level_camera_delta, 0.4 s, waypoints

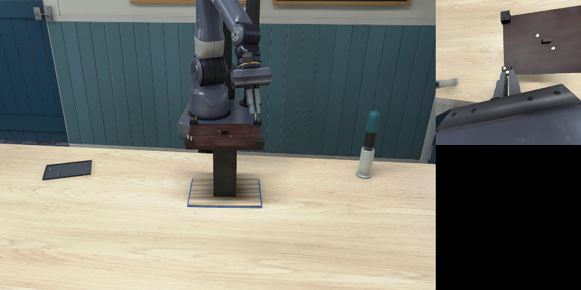R 104 417 1109, 11 88 -46, -98 1 -20, 6. Base. Camera 649, 0 43 90, 100 1 0

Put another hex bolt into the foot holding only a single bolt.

R499503500500500500494 B500500500
